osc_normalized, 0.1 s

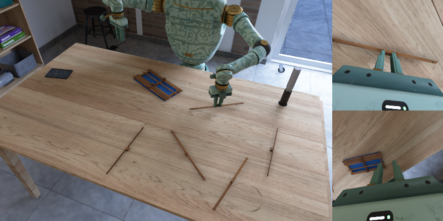R 490 -319 267, 1 0 -100, -45 -89 0, 27. L 584 298 34, 0 0 -100, -52 85 0, 17. Base. Camera 1651 402 948, -68 -26 -68, -36 93 1

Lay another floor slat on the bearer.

[0.000, 0.000, 0.000, 0.000, 0.000, 0.000, 0.51, -0.017, -0.044, 0.042, 0.000, 0.000, -0.075, 1.00, 0.000, 0.000, 0.000]
